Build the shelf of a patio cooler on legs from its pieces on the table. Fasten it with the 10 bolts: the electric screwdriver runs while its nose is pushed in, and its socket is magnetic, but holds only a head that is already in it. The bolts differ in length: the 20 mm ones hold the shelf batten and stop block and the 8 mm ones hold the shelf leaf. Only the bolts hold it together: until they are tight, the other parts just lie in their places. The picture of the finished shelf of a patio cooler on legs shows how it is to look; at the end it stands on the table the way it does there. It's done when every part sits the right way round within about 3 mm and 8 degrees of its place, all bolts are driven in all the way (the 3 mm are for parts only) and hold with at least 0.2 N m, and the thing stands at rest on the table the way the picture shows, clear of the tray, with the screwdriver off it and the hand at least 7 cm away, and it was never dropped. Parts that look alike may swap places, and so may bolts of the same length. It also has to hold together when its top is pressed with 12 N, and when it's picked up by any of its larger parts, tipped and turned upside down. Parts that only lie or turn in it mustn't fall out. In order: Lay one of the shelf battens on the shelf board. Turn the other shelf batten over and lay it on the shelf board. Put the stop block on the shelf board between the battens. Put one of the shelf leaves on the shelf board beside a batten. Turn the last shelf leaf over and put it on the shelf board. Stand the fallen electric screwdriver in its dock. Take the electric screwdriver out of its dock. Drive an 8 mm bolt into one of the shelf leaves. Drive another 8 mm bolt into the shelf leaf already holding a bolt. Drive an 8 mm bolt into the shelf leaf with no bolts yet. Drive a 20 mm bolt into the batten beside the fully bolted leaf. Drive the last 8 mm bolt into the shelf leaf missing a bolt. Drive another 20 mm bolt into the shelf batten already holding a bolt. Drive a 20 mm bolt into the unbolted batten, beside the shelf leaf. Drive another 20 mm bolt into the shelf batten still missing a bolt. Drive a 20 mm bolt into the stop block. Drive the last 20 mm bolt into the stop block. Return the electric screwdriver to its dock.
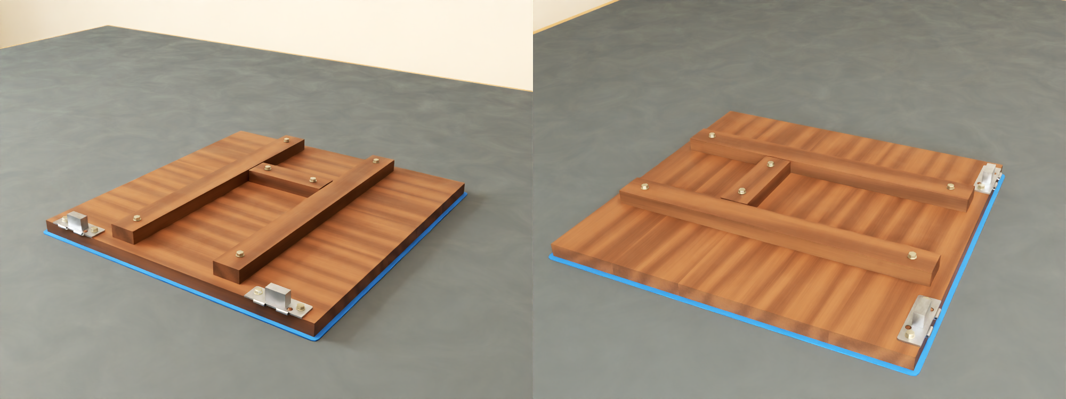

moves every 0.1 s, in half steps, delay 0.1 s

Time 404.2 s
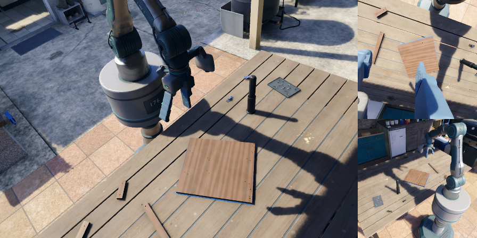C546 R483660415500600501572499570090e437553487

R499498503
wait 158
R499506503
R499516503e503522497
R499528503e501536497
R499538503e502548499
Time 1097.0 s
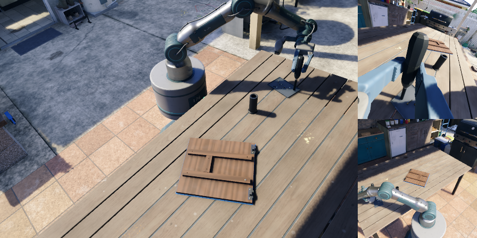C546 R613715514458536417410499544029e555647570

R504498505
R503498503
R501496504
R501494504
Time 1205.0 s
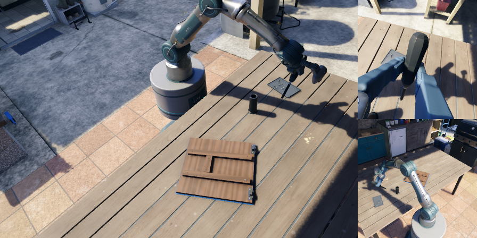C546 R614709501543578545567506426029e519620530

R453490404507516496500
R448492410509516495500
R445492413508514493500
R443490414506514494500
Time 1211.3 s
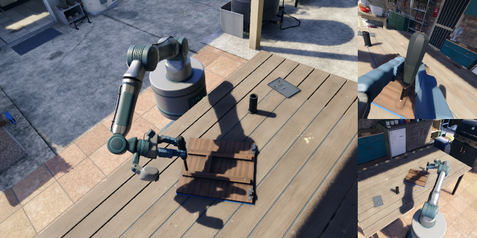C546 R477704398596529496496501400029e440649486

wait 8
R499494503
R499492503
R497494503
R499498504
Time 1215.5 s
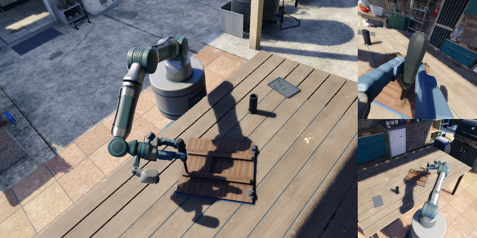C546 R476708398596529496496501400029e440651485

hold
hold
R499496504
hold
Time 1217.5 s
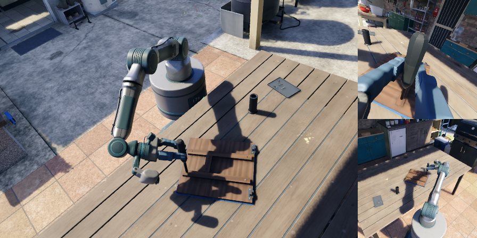C546 R476708398596529496496501400029e440652484

hold
hold
R501504502
hold
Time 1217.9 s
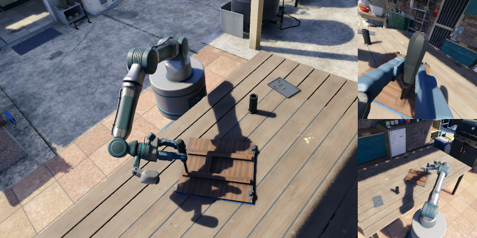C546 R476709398596529496496501400029e440652484

R499506503
hold
hold
R501506504
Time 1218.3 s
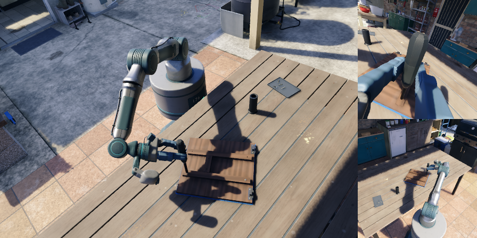C546 R476709398596529496496501400029e439653484

hold
hold
hold
hold
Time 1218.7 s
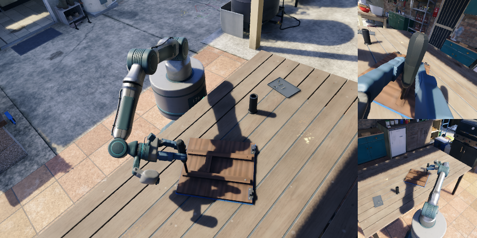C546 R476709398596529496496501400029e439652484

R501506502
hold
hold
hold
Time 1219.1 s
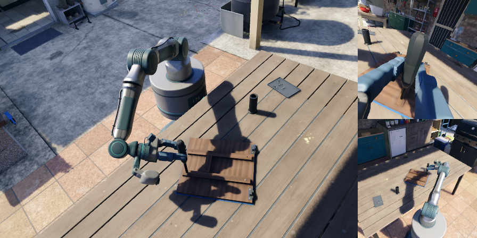C546 R476710398596529496496501400029e439653484

hold
R501506504
hold
hold
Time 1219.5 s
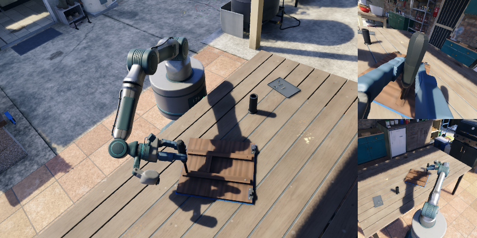C546 R476710398596529496496501400029e439653484

hold
hold
hold
hold
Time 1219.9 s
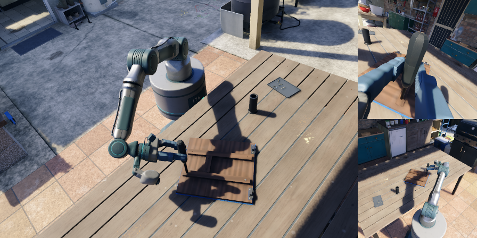C546 R476710398596529496496501400029e439653484

R501506502
hold
hold
hold
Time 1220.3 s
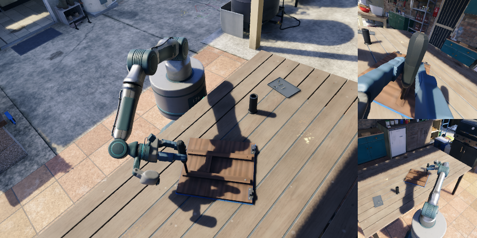C546 R476710398596529496496501400029e439653484

hold
hold
hold
R499506504
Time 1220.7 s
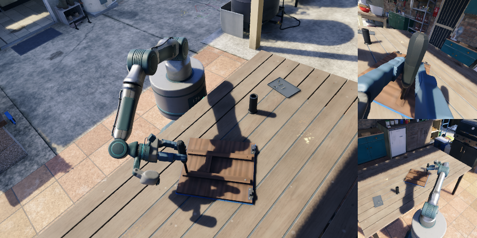C546 R476710398596529496496501400029e439653484

hold
hold
hold
hold
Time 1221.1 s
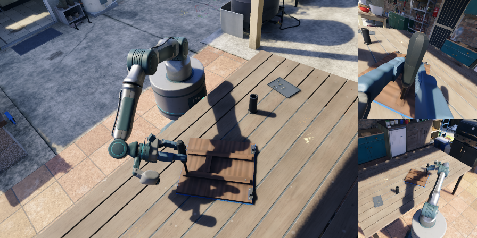C546 R476710398596529496496501400029e439653484

hold
R501506502
hold
hold
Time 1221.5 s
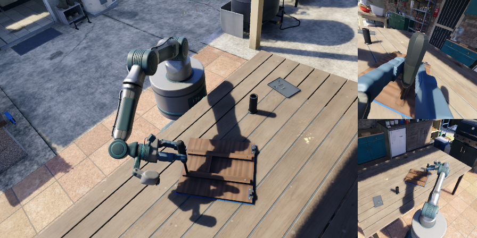C546 R476710398596529497497501400029e439653484

hold
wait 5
R501506504
hold
hold
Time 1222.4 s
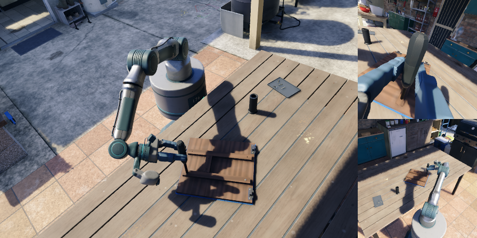C546 R476710398596529496496501400029e439653484

hold
hold
hold
hold
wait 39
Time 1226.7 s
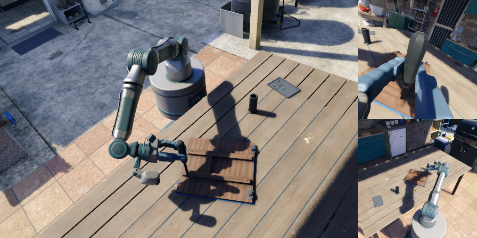C546 R476710398596529496496501400029e439653484

hold
hold
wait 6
R501494502
R501472502
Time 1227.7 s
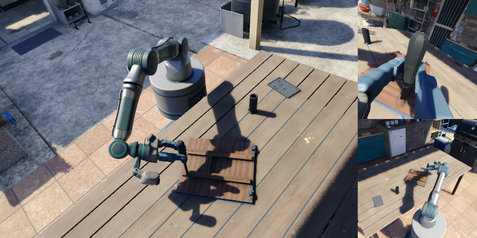C546 R476710398596529496496501400029e439653484

R513460506498498501500
R532458512498496501500
R560470520501490502500
R584480524501486502500
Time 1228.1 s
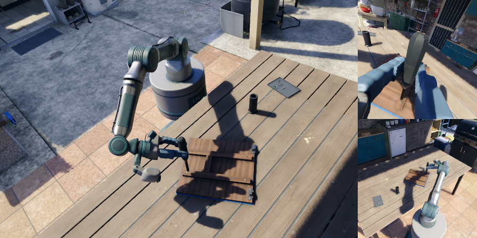C546 R479705398596529497497500400029e441649485

R599488530500482500500
R603492535500482500500
R601496537500480500500
R601496537498480501500
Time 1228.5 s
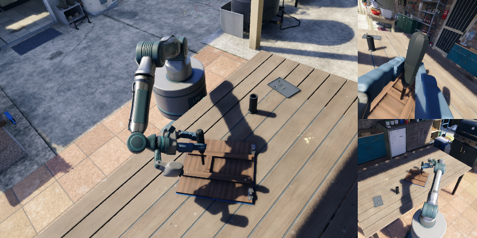C546 R498703404595530508509501400029e451645485

R602496539500480500500
R601494544500480500500
R601494548500480500500
R600494551498480501500
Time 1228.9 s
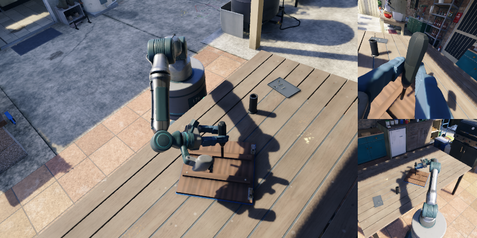C546 R520703411593531522523501403029e463644485

R596494554499480503500
R593496557501480502500
R590496560500480500500
R591496562500480500500
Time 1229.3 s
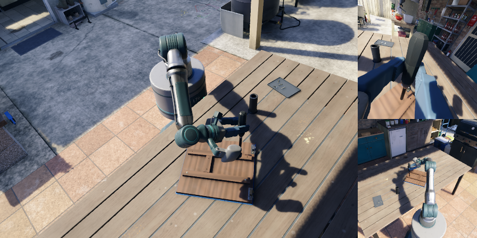C546 R541702422588532535537500407029e475642486

R590494567500480500500
R587496570500480500500
R583496571498480501500
R579498572498480501500
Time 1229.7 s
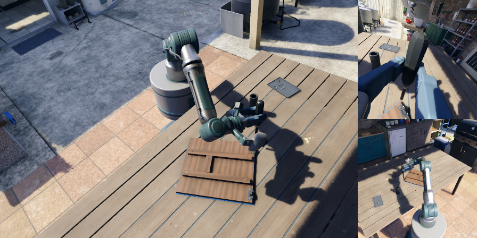C546 R560702435582532548550500413029e486641489

R577498577500478500500
R574500581501478502500
R573498583501480502500
R569494586498480501500
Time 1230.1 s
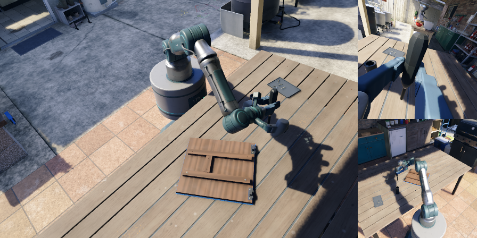C546 R576703451573533559563500422029e497640493

R564494590498480501500
R561496591500480500500
R559498592500478500500
R557496593500478500500
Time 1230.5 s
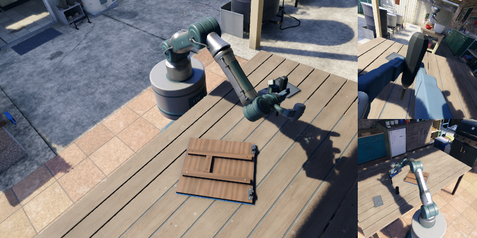C546 R590703469564534569573500432029e507638499

R554496596498480501500
R550496597498480501500
R545494596500478500500
R542494598500478500500
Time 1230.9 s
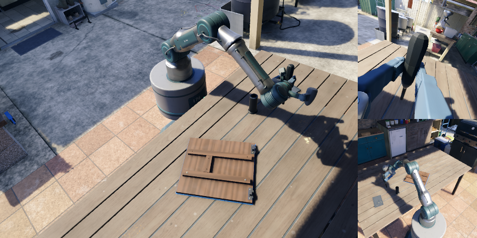C546 R602703489552535578583500444029e516636506

R536496600500478500500
R534494605500480500500
R532494605500480500500
R530494608498478501500
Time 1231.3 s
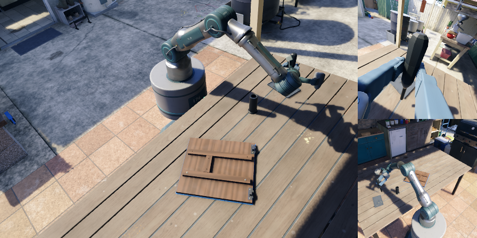C546 R610703510539535585591500458029e524635515

R527504599498480501500
R522518583500484500500
R516530560500490500500
R512534534500494500500
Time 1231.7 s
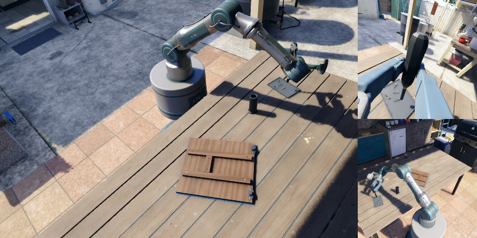C546 R616704530527536589596500471029e532635523

R505524515
R501510504
hold
hold
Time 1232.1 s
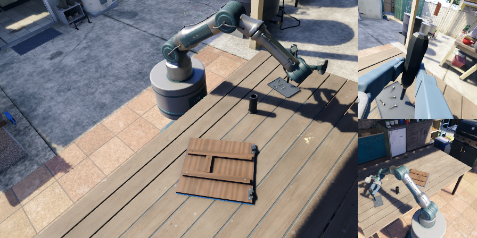C546 R618710535525536590597500474029e535638524

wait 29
R496496499
R492498496
R487502492
R483506489
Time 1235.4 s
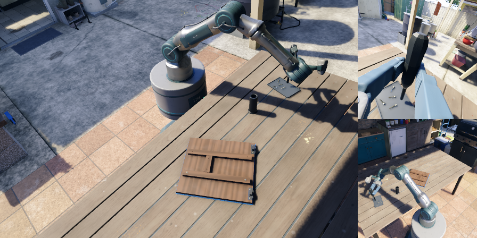C546 R618710535525536590596500474029e535638524

R483506487
R483506489
R483504489
R489502493
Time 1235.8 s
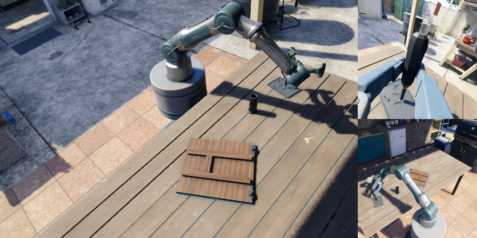C546 R615712532525536590596500474029e534638522

hold
hold
R496496501
hold
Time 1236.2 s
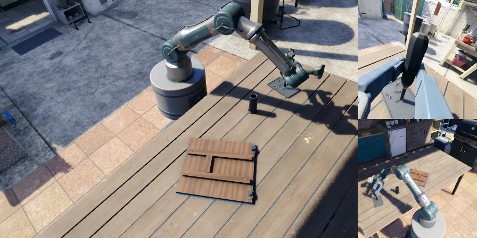C546 R614713531525536590596500474029e533638522

hold
hold
R498498501
R498500501
R498502501
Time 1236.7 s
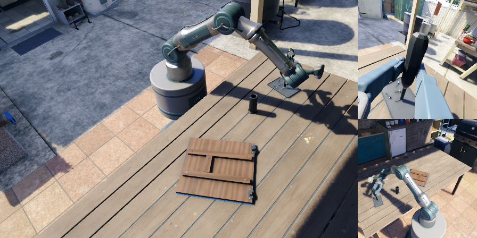C546 R614713531525536590596500474029e533638522

R497502499
R497500499
R496500499
R496500501
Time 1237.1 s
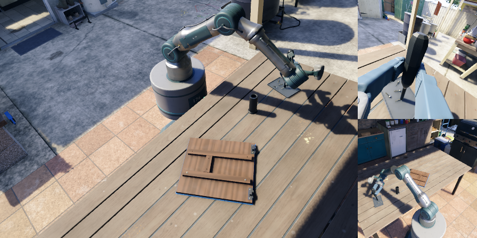C546 R614714531525536590596500474029e534639522

R498496501
hold
hold
hold
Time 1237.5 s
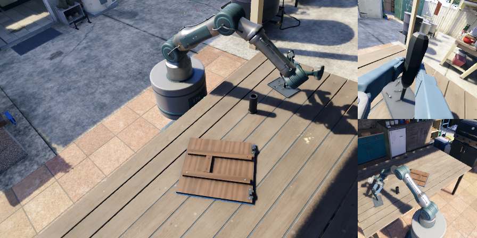C546 R614715531525536590596500474029e534639522

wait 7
R497498499
R499498496
R501498496
R501498496
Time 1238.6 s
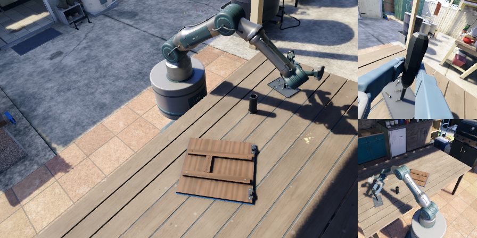C546 R614715531525536590596500474029e534639521

R501498496
R503498495
R502498493
R502498493
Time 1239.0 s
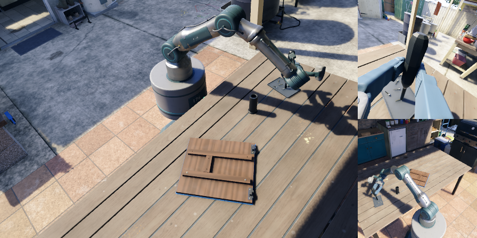C546 R615715530525536590596500474029e534640521

R502498493
R503498495
R503498495
R503498495
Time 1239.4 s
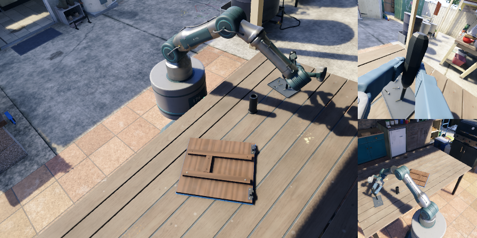C546 R616715528524536590596500474029e535642520

R503498495
R503498495
R501498496
R500498494
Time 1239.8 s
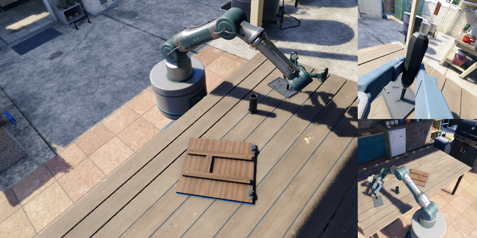C546 R617715527524536590596500474029e535643519

R502498493
R502498493
R503498495
R503498495
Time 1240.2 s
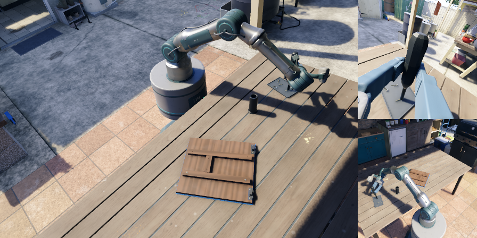C546 R618715526524536590596500474029e536644519

R503498495
R503498495
R503498495
R503496495
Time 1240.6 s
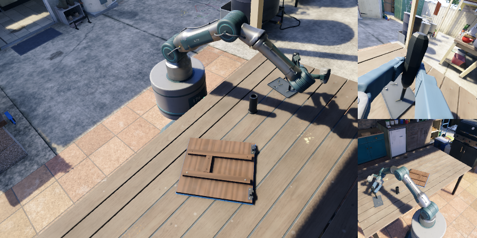C546 R619715525524536590596500474029e536645518

R501490497
R500484500
R498476501
R497476503498500501500
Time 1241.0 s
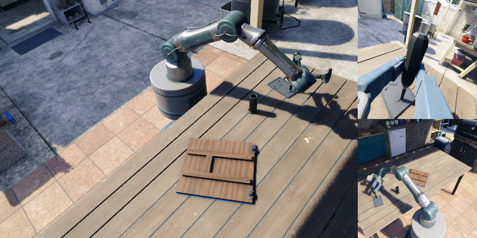C546 R619713524525536590596500474029e536646518

R498484507494496502500
R501494515489492504500
R505502521482488504500
R507504527476486504500
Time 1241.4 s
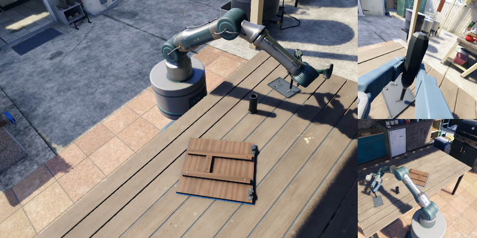C546 R620711526521542589597500477029e536644520

R508506531472484505500
R507508532472482505500
R506508530473484503500
R506506523477488501500
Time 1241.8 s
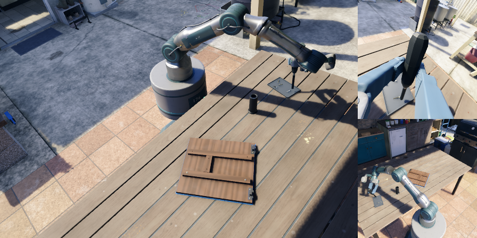C546 R622714532508558581599500490029e539642526

R502502518484490501500
R499500511490492501500
R499498504
hold
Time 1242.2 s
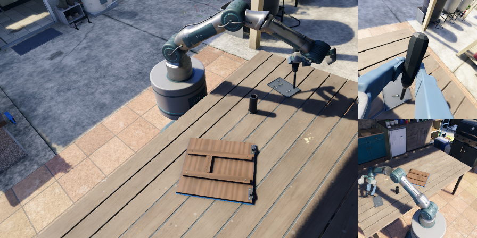C546 R623715536503567574600500496029e541641531

hold
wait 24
R496498499
R491500499
R487500498
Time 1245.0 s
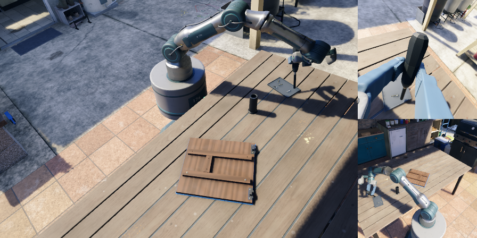C546 R623716536503567574600500496029e541641531

R486500496
R486500496
R486500496
R487500498
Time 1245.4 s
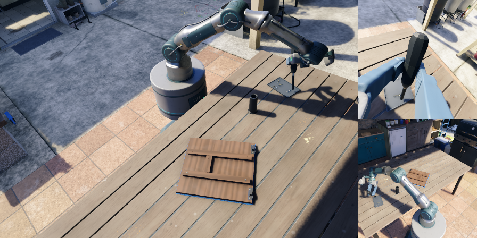C546 R621717535503567574600500496029e540640531

R489502498
R490504497
R495506497
R497506499
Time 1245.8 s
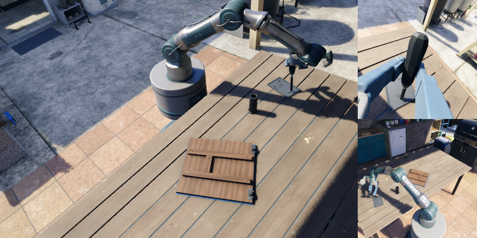C546 R619718535503567574600500496029e540639531

R498504501
R496502499
R496502499
R497502499
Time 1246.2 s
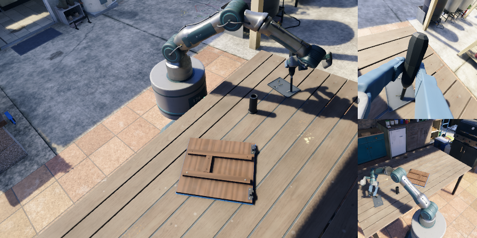C546 R619720535503567574600500496029e540640530

R497496499
R498496501
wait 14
R499496503
R500494506
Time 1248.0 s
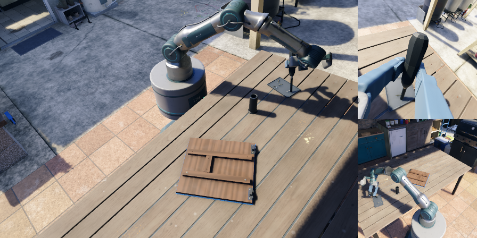C546 R619720535503567574600500496029e540640530

R501494510500500500500
R500494513
R496496514
R494496515
